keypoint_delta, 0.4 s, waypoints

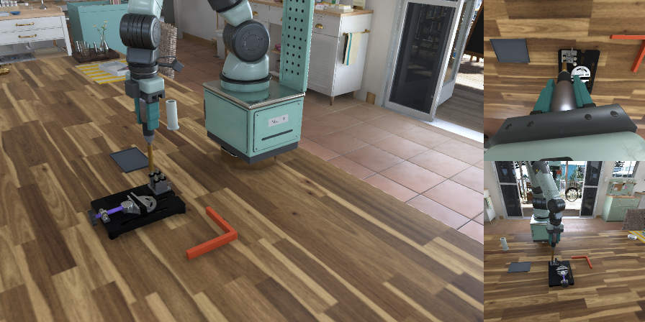R -236 386 924, -5 100 6, 72 7 -69, 35. Camera 613, 0 47 88, 100 -1 0

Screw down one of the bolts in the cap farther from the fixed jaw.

R502505499524503477475498525
